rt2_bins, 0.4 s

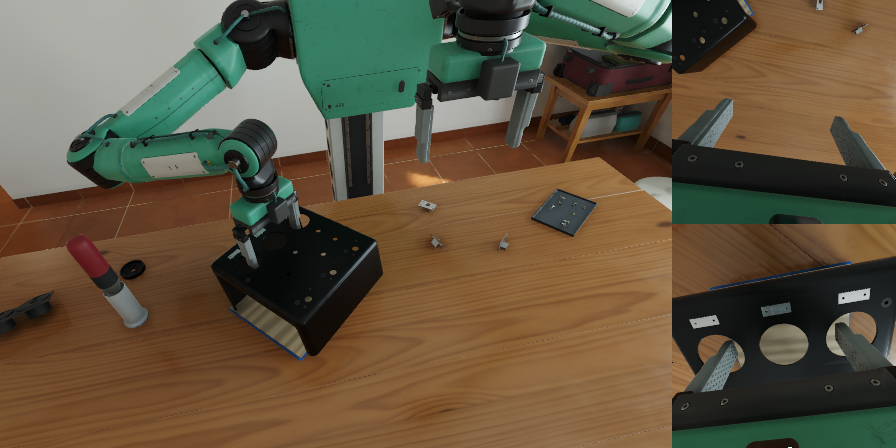R 439 -268 128, 0 0 -100, -69 72 0, 110. L 577 23 370, 0 0 -100, 0 100 0, 110. Camera 963 -194 624, -74 7 -67, 16 98 -8

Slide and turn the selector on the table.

0 129 128 126 128 128 128 0 128 128 128 128 128 128 0
